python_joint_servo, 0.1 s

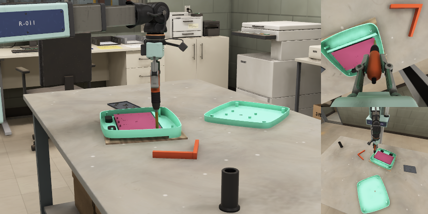R joints -16 91 95 95 -3 -93 -134, 664 165 190, -3 -4 -100, -50 -86 5, 29. Torso joints 675. Base. Camera 56 -1239 473, 40 89 -23, 91 -41 -1
arm.servo_j([-0.280, 1.588, 0.095, 0.095, -0.046, -1.630, -2.336])
arm.gripper.move(0.029)
torso.move(0.675)
base.move(0.000, 0.000, 0.000)

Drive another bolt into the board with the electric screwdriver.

arm.servo_j([-0.289, 1.576, 0.099, 0.099, -0.067, -1.645, -2.415])
arm.gripper.move(0.019)
